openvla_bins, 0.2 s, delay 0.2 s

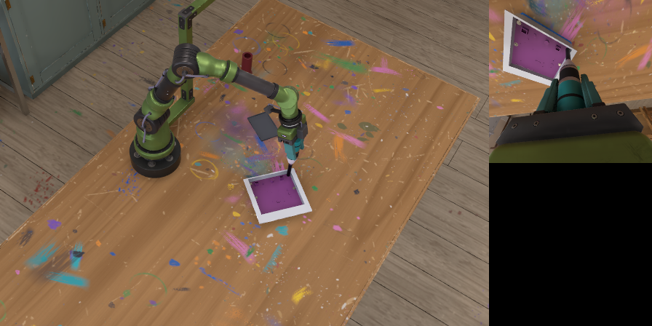R 159 -39 1878, 16 68 71, 53 -67 52, 40. Camera 1657, 6 -58 -81

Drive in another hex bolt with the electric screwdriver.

128 128 128 128 128 128 85
